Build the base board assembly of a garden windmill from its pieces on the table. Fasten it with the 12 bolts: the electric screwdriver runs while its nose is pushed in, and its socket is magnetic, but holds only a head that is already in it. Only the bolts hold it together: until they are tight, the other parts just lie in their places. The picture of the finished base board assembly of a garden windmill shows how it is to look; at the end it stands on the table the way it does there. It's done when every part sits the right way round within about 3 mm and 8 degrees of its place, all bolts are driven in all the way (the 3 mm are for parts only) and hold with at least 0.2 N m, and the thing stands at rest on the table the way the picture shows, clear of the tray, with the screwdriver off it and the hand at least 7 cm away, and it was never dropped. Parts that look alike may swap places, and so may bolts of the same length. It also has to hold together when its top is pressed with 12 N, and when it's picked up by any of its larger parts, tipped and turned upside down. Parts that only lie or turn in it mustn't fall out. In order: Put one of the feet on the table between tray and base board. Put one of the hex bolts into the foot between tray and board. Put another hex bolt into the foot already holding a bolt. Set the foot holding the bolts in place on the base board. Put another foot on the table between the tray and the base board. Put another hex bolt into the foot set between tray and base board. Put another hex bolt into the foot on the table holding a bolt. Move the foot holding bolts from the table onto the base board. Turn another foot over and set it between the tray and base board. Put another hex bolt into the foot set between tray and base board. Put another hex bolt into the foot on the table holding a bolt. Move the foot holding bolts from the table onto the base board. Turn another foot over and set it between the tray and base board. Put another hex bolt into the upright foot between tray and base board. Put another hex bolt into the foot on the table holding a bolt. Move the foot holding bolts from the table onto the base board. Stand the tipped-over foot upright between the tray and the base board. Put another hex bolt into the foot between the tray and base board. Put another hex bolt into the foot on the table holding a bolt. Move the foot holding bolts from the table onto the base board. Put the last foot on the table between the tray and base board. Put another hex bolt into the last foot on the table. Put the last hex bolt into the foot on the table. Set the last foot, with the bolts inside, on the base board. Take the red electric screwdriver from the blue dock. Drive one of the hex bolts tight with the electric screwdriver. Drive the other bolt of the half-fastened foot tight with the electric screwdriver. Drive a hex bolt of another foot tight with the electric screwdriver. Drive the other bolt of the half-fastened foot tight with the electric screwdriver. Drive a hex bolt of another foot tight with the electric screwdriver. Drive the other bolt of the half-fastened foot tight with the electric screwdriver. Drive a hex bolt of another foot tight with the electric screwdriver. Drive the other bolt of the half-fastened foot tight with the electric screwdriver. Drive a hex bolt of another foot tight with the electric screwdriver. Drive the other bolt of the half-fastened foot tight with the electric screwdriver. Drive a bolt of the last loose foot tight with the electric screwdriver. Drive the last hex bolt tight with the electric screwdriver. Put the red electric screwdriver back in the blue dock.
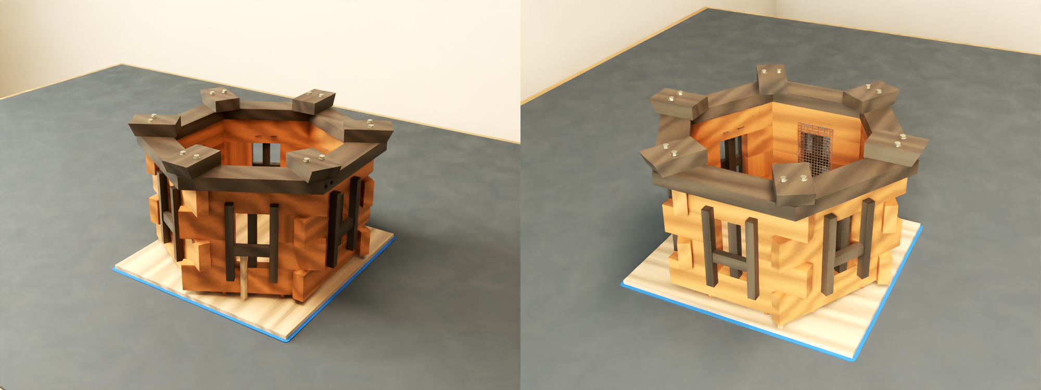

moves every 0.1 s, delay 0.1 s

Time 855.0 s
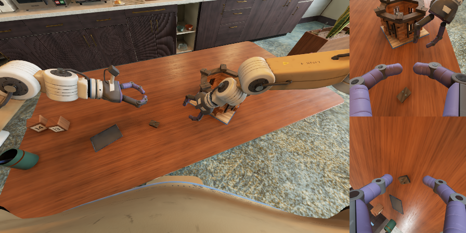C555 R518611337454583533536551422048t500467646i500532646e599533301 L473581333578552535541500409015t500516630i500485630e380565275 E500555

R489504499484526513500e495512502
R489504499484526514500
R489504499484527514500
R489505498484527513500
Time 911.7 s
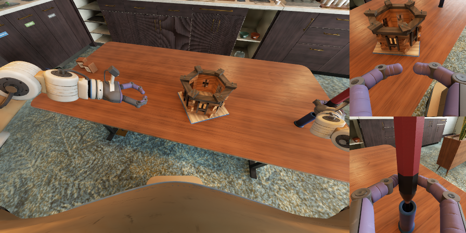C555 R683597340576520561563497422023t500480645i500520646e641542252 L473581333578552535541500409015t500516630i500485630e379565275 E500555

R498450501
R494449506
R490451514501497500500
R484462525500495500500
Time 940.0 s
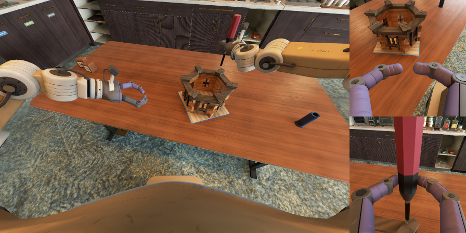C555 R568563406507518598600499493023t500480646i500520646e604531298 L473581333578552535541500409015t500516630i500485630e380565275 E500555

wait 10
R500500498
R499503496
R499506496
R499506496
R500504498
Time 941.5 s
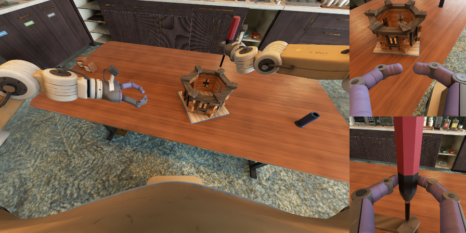C555 R568566405507519598600499493023t500480646i500520646e604532298 L473581333578552535541500409015t500516630i500485630e380565275 E500555

hold
hold
hold
hold
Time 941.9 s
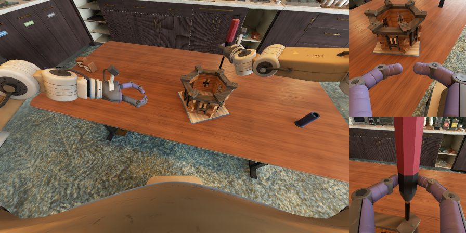C555 R568567405507518598600499493023t500480646i500520646e604532298 L473581333578552535541500409015t500516630i500485630e380565275 E500555

R500498498
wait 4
R500498498
R500501498
R500504499
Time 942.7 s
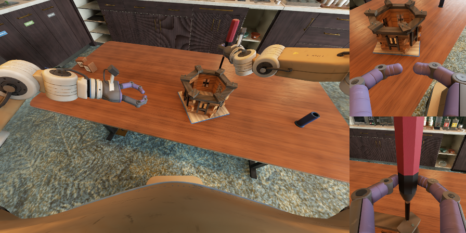C555 R567567405507518598600499493023t500480646i500520646e604532298 L473581333578552535541500409015t500516630i500485630e380565275 E500555

R500505499
R500507498
hold
hold
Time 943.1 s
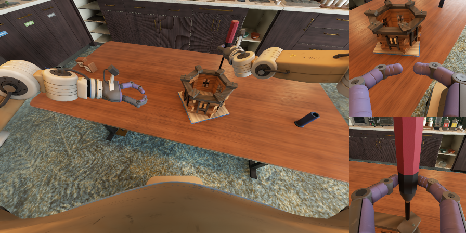C555 R568568406508518598600499493023t500480645i500520646e604533299 L473581333578552535541500409015t500516630i500485630e380565276 E500555

hold
hold
hold
hold
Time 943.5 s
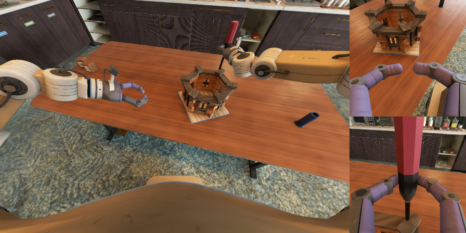C555 R568568406507518598600499493023t500480645i500520646e603533299 L473581333578552535541500409015t500516630i500485630e380565275 E500555

hold
R500504498
hold
R500505498
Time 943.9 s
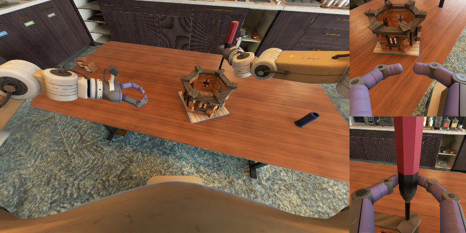C555 R567569406507518598600499493023t500480645i500520646e603534299 L473581333578552535541500409015t500516630i500485630e380565276 E500555

hold
R501505498
hold
R501505498
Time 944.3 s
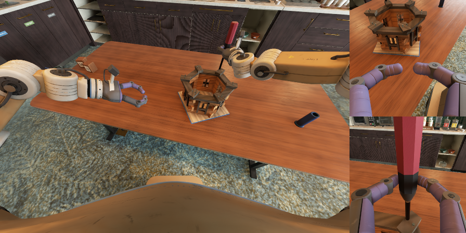C555 R568569406507518598600499493023t500480645i500520646e603534299 L473581333578552535541500409015t500516630i500485630e380565276 E500555

hold
R500505498
R500505498
R500506498
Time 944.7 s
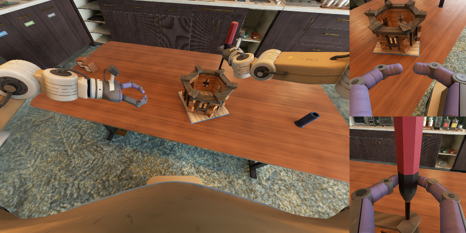C555 R568569406507517598600499493023t500480645i500520646e603534299 L473581333578552535541500409015t500516630i500485630e380565276 E500555

hold
hold
R501505498
hold
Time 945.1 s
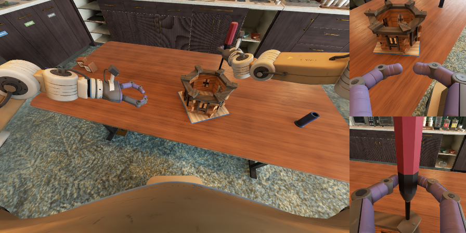C555 R568570406507517598600499493023t500480645i500520646e603534299 L473581333578552535541500409015t500516630i500485630e380565276 E500555

R501505498
hold
hold
hold
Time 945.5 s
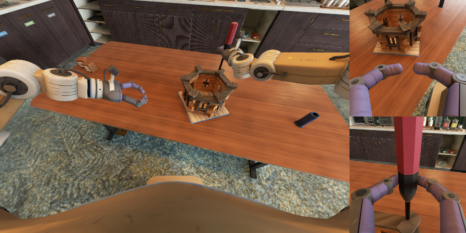C555 R568570406507517598600499493023t500480645i500520646e603534299 L473581333578552535541500409015t500516630i500485630e380565276 E500555

R500506498
hold
hold
R501505498
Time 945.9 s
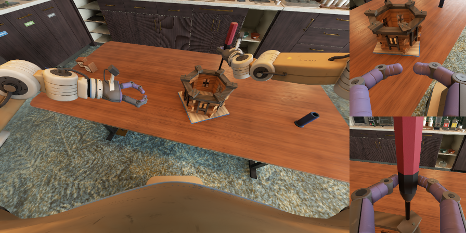C555 R568570406508517598600499493023t500480645i500520646e603534299 L473581333578552535541500409015t500516630i500485630e380565276 E500555

hold
hold
hold
hold
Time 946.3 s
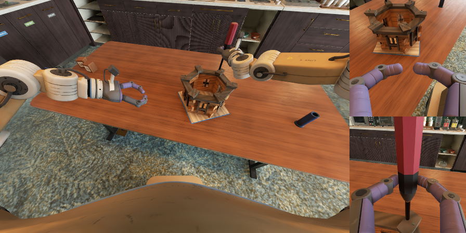C555 R568570406507517598600499493023t500480645i500520646e603534299 L473581333578552535541500409015t500516630i500485630e380565276 E500555

R500505498
hold
hold
R501505498
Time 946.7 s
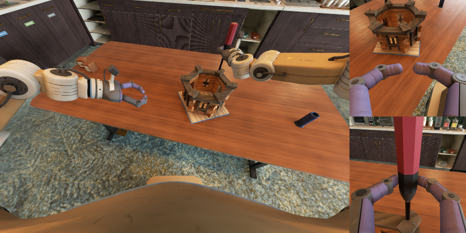C555 R568570406507517598600499493023t500480645i500520646e603534299 L473581333578552535541500409015t500516630i500485630e380565276 E500555

hold
hold
R500506498
hold
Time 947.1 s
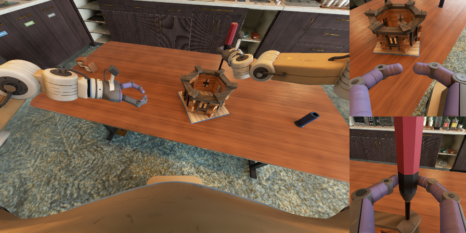C555 R568570406507517598600499493023t500480645i500520646e603534299 L473581333578552535541500409015t500516630i500485630e380565276 E500555

hold
hold
hold
hold
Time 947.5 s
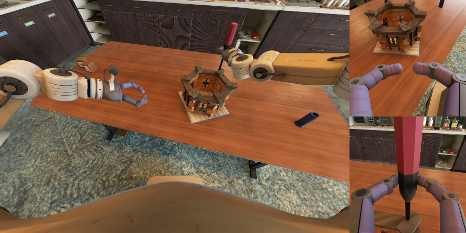C555 R568570406508517598600499493023t500480645i500520646e603535299 L473581333578552535541500409015t500516630i500485630e380565276 E500555

R501505497
hold
hold
hold
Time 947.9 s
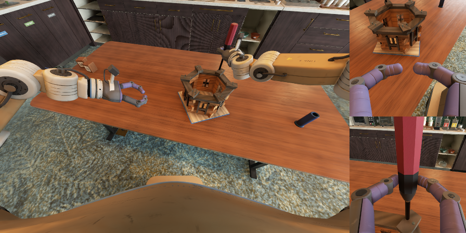C555 R568570406507517598600499493023t500480645i500520646e603534299 L473581333578552535541500409015t500516630i500485630e380565276 E500555

R500505498
hold
hold
hold
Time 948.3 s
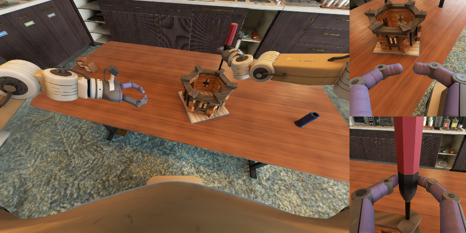C555 R568571406507517598600499493023t500480645i500520646e603535299 L473581333578552535541500409015t500516630i500485630e380565276 E500555

R501505498
hold
hold
R500505498t500526488
